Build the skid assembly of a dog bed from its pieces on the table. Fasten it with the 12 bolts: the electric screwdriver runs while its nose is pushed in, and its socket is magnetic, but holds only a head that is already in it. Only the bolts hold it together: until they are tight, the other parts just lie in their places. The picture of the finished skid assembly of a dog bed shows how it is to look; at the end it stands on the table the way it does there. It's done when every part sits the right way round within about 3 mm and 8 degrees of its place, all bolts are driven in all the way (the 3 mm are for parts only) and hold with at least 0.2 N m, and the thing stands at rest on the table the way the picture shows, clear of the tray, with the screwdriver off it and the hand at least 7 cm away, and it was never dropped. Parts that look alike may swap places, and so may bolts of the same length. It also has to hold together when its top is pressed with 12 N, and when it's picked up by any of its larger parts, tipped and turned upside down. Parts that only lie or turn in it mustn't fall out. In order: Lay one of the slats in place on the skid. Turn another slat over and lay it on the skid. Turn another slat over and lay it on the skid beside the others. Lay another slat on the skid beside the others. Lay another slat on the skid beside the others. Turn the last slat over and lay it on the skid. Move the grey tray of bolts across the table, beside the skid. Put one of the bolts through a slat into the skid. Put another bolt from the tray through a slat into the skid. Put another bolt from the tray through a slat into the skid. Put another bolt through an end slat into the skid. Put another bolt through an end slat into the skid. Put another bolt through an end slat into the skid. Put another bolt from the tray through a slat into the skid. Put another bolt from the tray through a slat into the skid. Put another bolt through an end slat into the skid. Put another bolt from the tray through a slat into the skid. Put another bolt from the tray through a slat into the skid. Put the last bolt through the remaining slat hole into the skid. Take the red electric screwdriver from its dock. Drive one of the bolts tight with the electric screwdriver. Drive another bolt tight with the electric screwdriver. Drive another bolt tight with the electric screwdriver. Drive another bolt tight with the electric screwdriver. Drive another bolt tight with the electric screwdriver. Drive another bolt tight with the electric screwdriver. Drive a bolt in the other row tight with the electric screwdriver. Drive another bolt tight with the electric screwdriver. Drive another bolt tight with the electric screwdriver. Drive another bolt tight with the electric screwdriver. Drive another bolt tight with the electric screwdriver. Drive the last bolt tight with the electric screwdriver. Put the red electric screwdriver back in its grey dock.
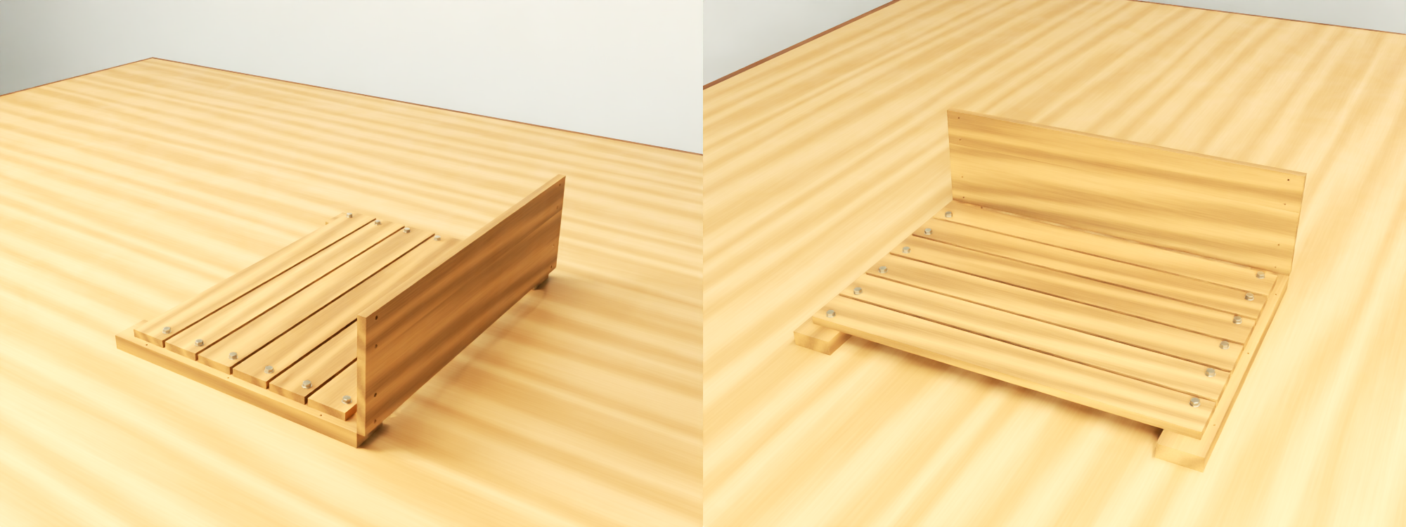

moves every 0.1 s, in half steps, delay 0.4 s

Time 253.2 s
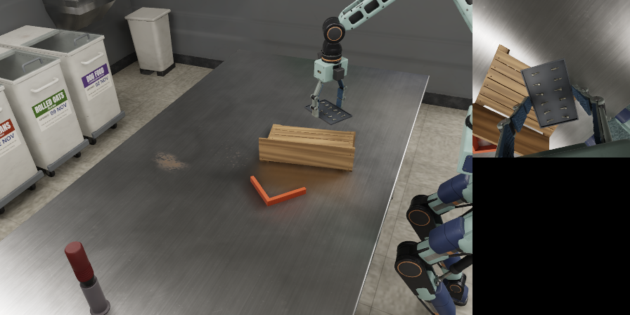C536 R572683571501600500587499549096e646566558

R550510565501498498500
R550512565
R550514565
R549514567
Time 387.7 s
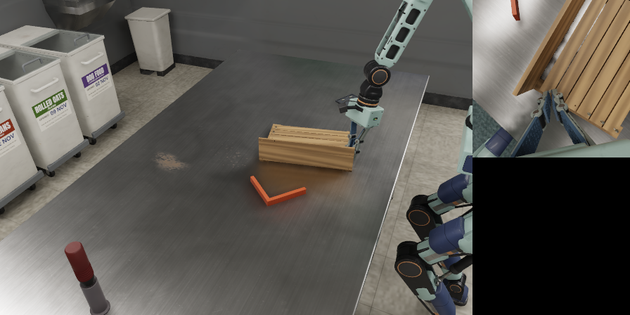C536 R584702526480597490451499587006e640558539

hold
hold
hold
hold
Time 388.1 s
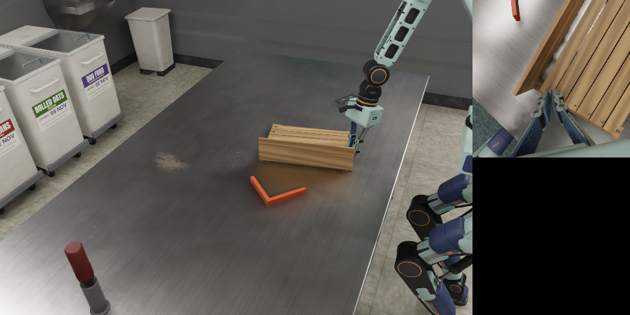C536 R584702526481598489451500587006e640559540

hold
hold
hold
hold
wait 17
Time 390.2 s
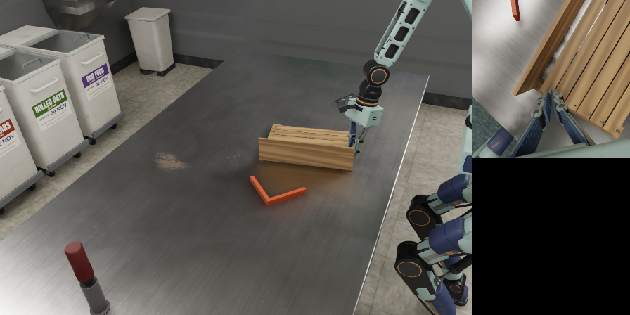C536 R584702526481598489451500587006e640559540

hold
hold
hold
hold
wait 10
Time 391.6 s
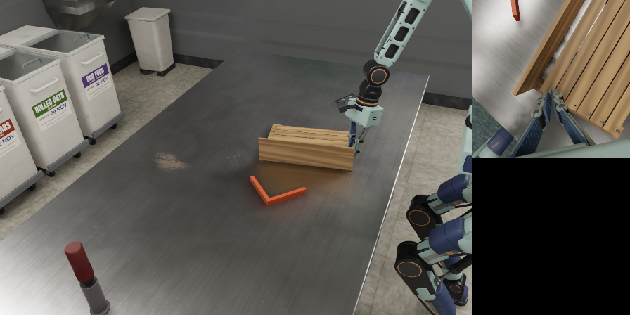C536 R584702526481598489451500587006e640559540

hold
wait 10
R500504500500500500514
R500504500500500500505
hold
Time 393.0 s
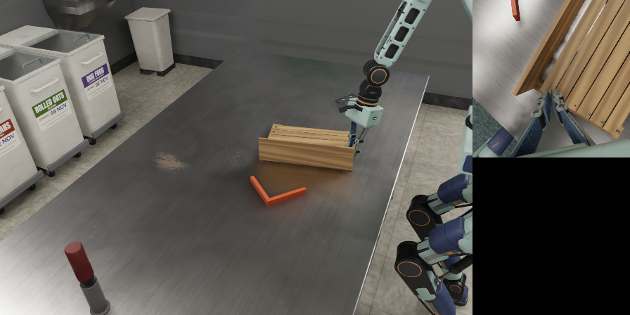C536 R584702526481598489451500587006e640559540

hold
hold
hold
hold
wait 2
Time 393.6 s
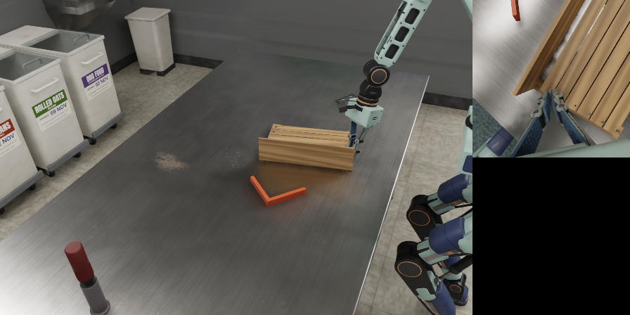C536 R584702526481598489451500587007e640558539

R500500500
R499494502
R501486503
R503482503
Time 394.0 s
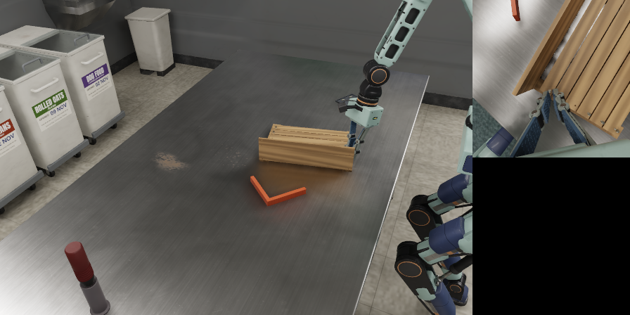C536 R584702526481598489451500587011e640558539

R508482520504500495500
R511482544509500486500
R516486565512500477500
R519492580516500472517
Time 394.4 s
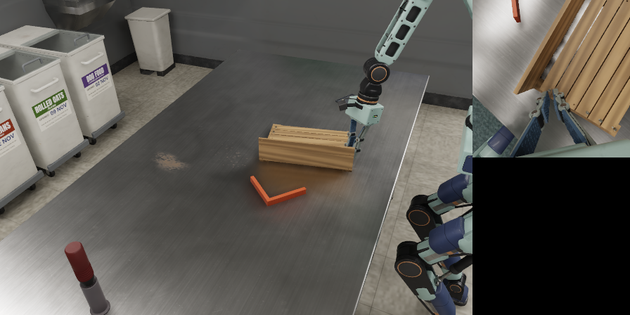C536 R584700527481598489451500587011e642558539

R522496592517500468500
R523498596519500468500
R524500599519500468500
R524502599520500467500
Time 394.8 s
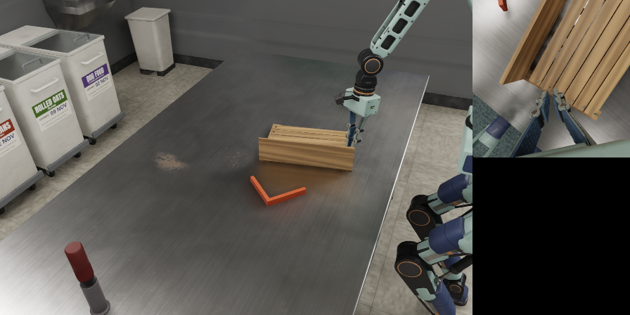C536 R587697540496600498451500587013e642557538

R522502598520500467500
R523502601522498467500
R524504599522498467500
R524506599522500467500
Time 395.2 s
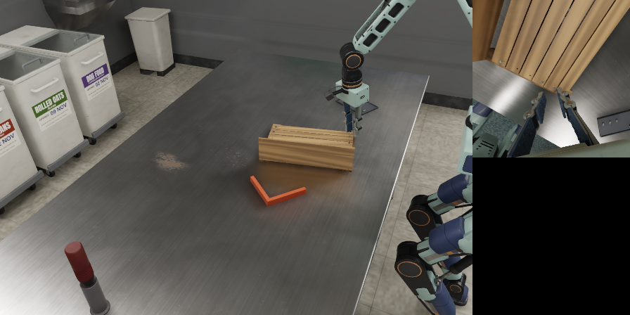C536 R592697560519598510451501587028e635562541

R524508599522500467500
R523508601520498467500
R523508601520498467500
R522508598522498467500
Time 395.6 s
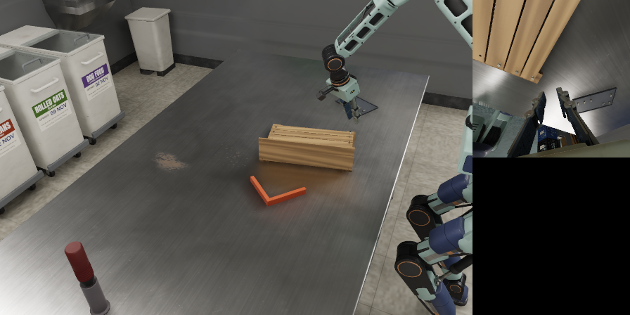C536 R597697582542588523451500587028e625572544

R521508594521498469500
R521508594521498469500
R522510592519496468500
R519512589518496470500
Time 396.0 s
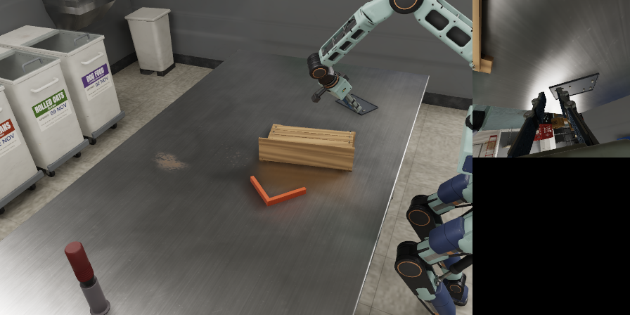C536 R602699603562571535451500587028e614588549

R514514577516498476500
R511518563513498479500
R508520540509498486500
R504520518
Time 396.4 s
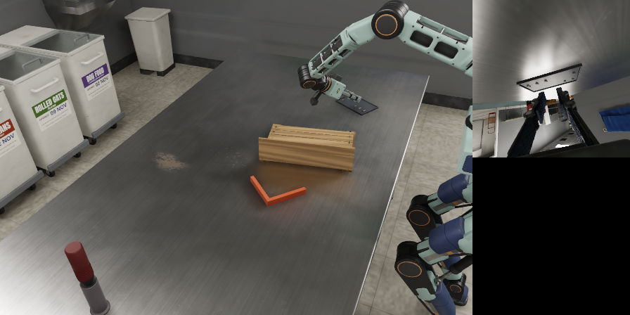C536 R606700622575550543450500587028e607607553

R503512505
R500506500
hold
hold
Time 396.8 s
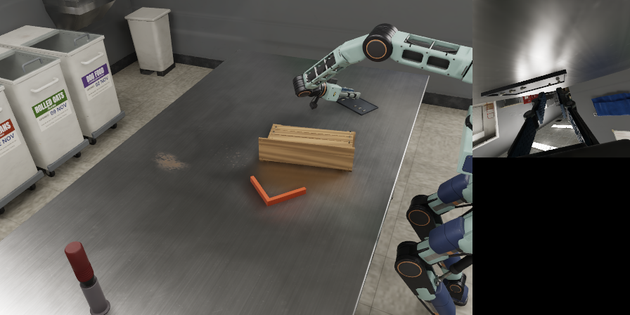C536 R608704631580539546450500587028e605622556

hold
hold
hold
hold
hold
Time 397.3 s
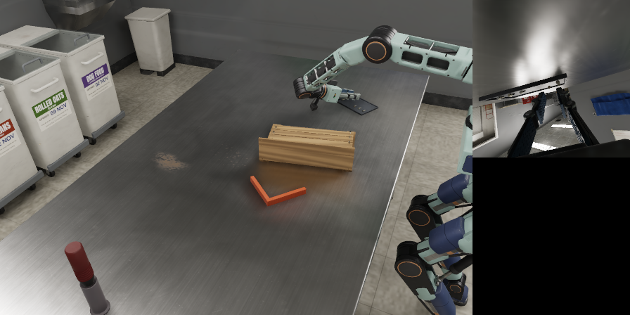C536 R608705631579539547450499586028e605622556

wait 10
R500500500500500500483
R501502503
R503504503
R504506501
R502506501
R500508500
R500510500
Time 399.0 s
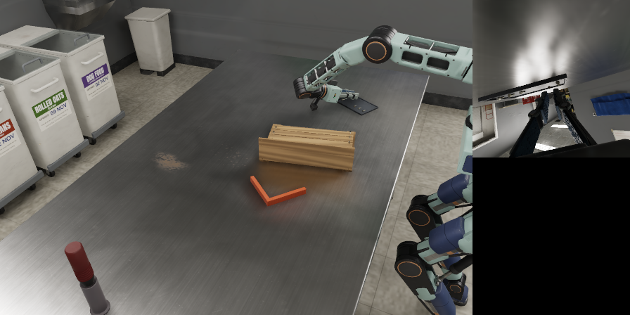C536 R608705632579539547450499586010e605622556

R500508500
R498506499
hold
R500504500501500503489
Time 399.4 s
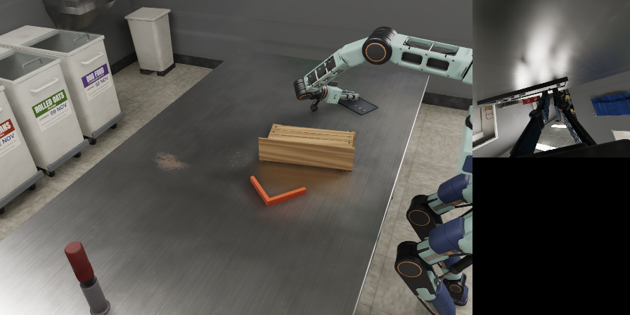C536 R609707632580539546450499586011e605624556

hold
R499504502498498499500
hold
hold
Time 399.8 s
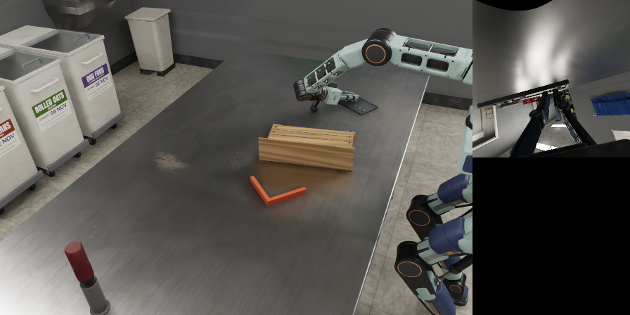C536 R609707632580539547450499587009e605624556

R499504502499500502500
hold
hold
R498504499
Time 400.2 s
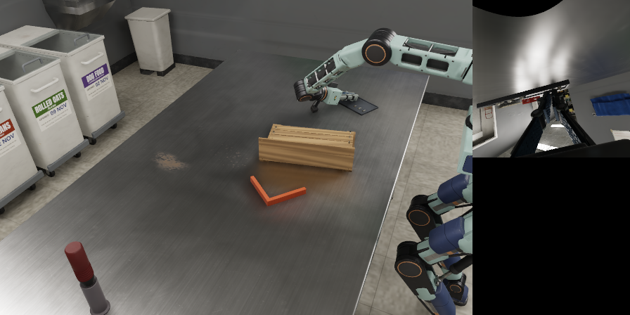C536 R609708632580538547449500586006e605624556

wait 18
R500502500
R500492500e504488506
R497482495499500502500
R494476473495500509500
R488478447490500518500
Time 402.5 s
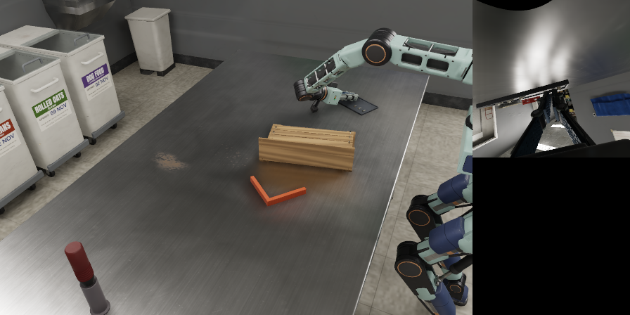C536 R609708632579539547449499586006e605624556

R483478431485500527500
R480484422482502530500
R480486415482502530500
R477490410481502532500
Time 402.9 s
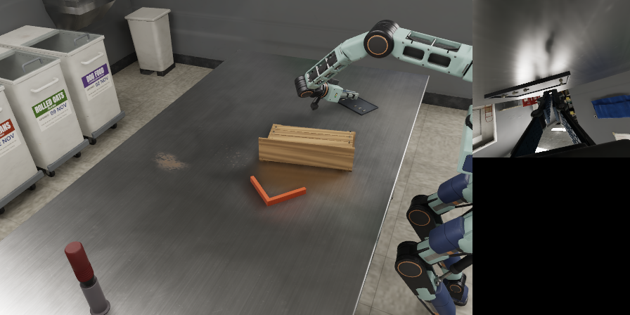C536 R608704628577544546449499586006e606618556

R477490410480502533500
R477490410478502533500
R478490408478502533500
R480492409481502532500
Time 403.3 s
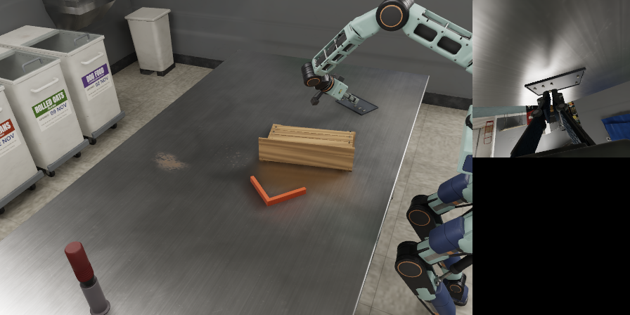C536 R603700608563567539449498586006e612591550

R482494408481502532500
R481494407478500533500e558446490
R479494406478500533500
R479496411480500533500
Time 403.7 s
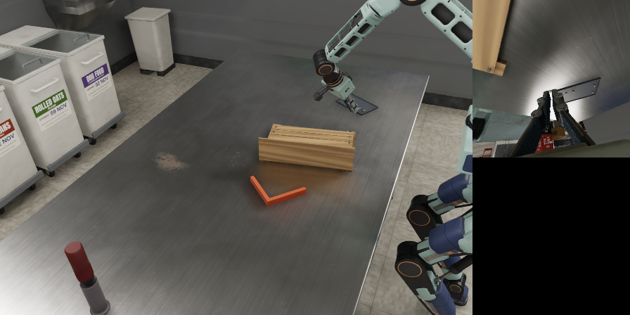C536 R599698591547583529449498586006e620578547

R477498410480500533500
R477498412479500531500
R479498413479500531500
R479500413478502533500
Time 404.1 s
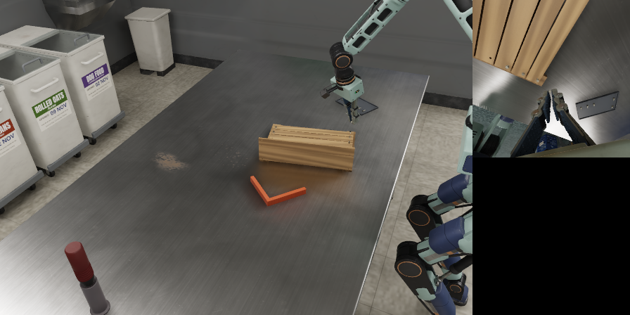C536 R595697571525595517450498586006e632566543

R480502415481500532500
R479504423482500528500
R481510437485500525500
R488518454487500519500
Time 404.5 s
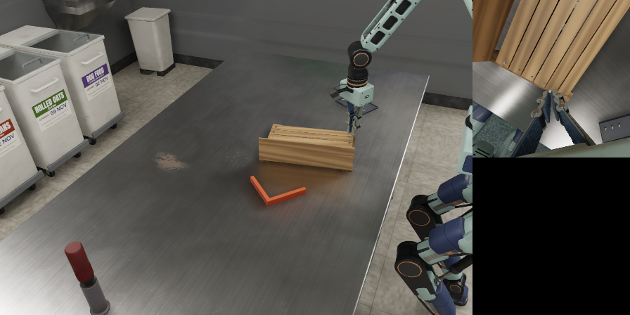C536 R590696549498600502451498587006e644557540

R494522475492500510500
R496520492
R499512497
hold
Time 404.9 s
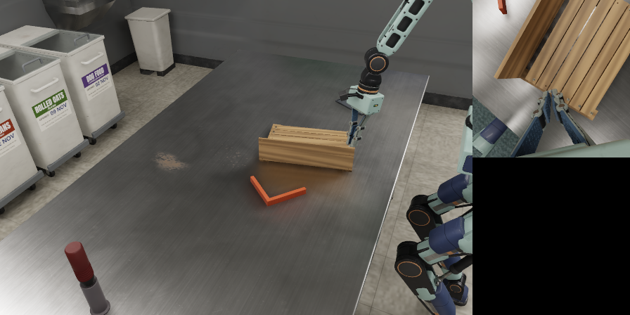C536 R587698536482598492451498587006e647555540

hold
hold
hold
hold
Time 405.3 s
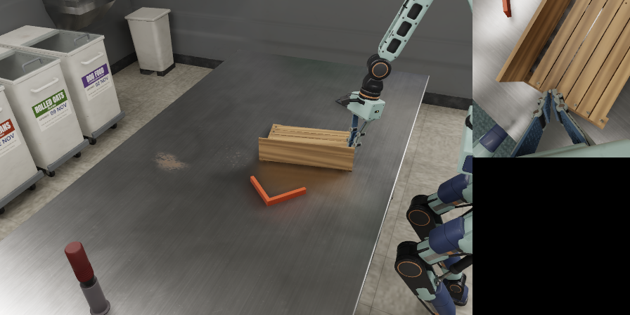C536 R586701534479597490451498587006e645558543

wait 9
R500500500499500502500
R500502500499500504500
R500504500500500506500
R500506500
R500504500499500504500
R500502500495500503500
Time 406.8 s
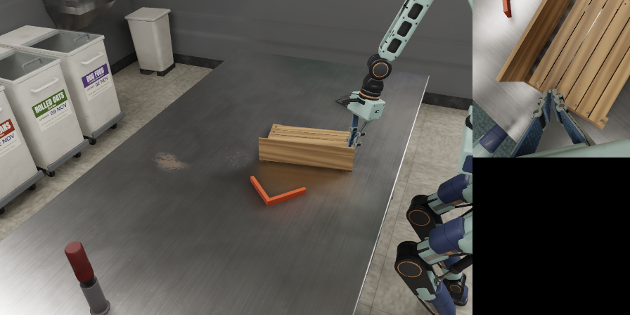C536 R586701534478597490451498587006e646558543

R500502500496500501500
R500502500495500496500
R500502500498500493500
R500502500503500492500
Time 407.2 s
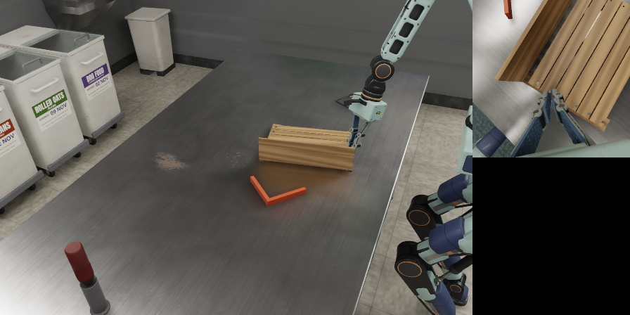C536 R586702534475596489451497587006e646558544

R500502500508500494500
R502500501509500499500
R501500503508500503500
R499502502506500508500
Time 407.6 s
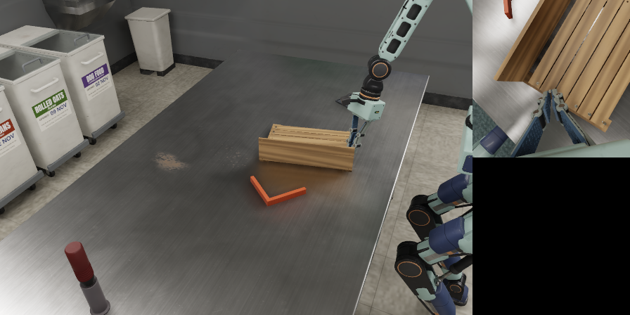C536 R586702534479597488451500587006e645559546

R500502500503500509500
R500502500497500509500
R498502499492500506500
R498500499491500501500
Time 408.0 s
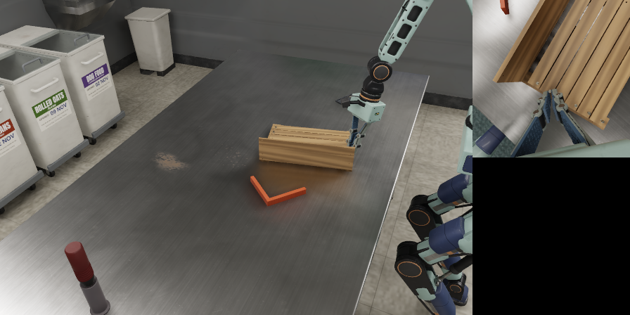C536 R586703534477597493451494587006e643557540

R498502499492500497500
R498502499497500495500
R498502499504500495500
hold
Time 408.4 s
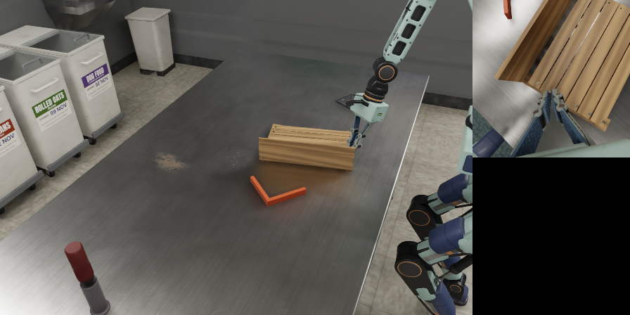C536 R587702534473596490451495587006e646558544

hold
hold
hold
hold
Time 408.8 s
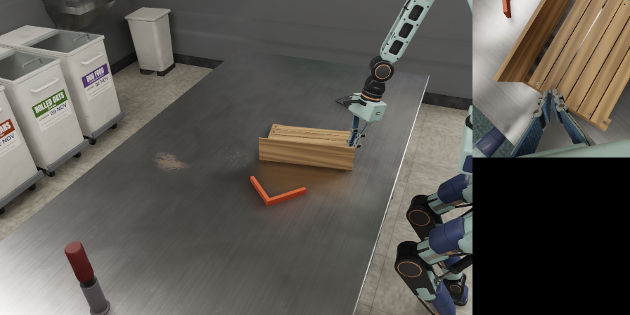C536 R586702534476597490451497587006e645558544

hold
hold
hold
hold
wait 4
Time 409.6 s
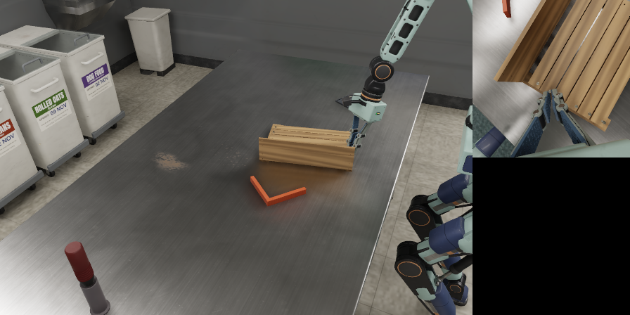C536 R586702534476597490451497587006e645558544

hold
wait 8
R500504500500500500514
R500504500500500500505
hold
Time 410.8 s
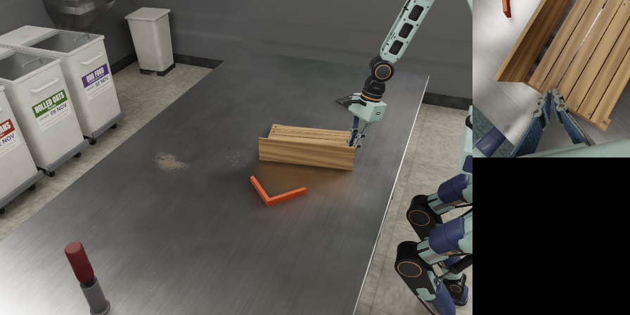C536 R586702534476597490451497587006e645558544

hold
R500502500
R502498501
R502492501
R504484501
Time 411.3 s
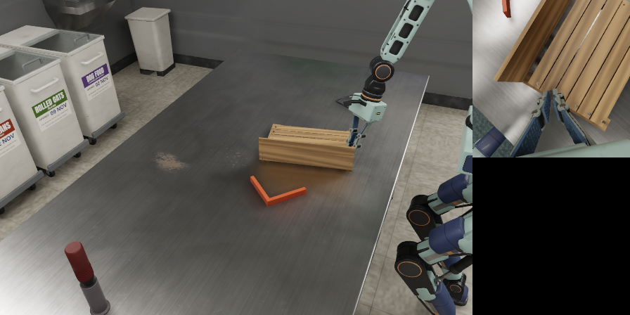C536 R586702534476597490451497587010e645558544

R504482506501500498500
R509484524506498489500
R512486546511496480500
R516486560513496473500
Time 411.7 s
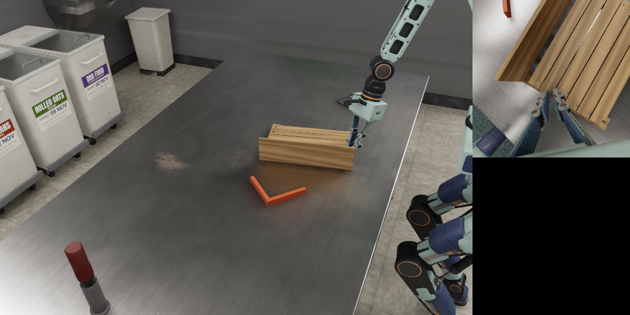C536 R587701535476597490451497587011e647557544

R517488569516496470517e478506490
R516492571519496468500
R518496571520496467500
R516500571522496467500
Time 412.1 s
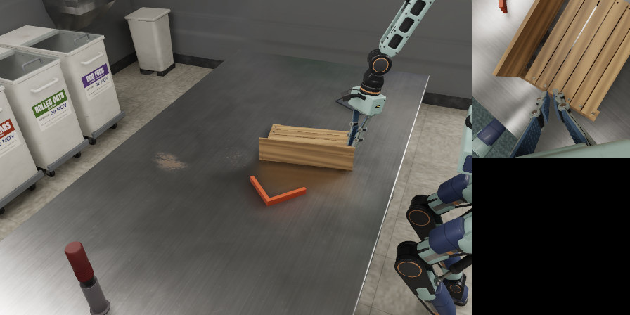C536 R589698541486599495449497586011e647556541

R516502573522496467500
R518502571522496467500
R519502574522496467500
R518502573521496469500
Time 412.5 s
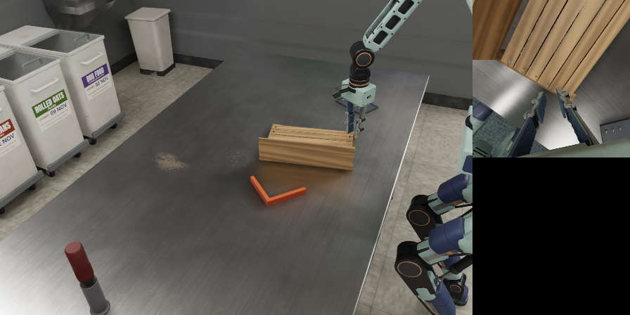C536 R593696557509599508446499584028e639560541

R518504573523496470500
R518504571523496470500
R518504571523496470500
R518506573523496470500
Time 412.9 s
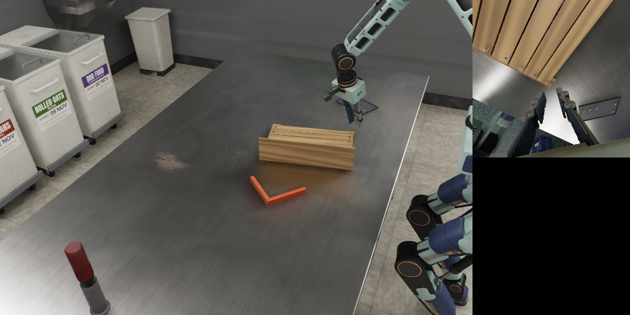C536 R596696572532592522444499583028e629567542

R518508573523496470500
R516508573523496470500
R516508573523496470500e456572511
R513510568522494472500
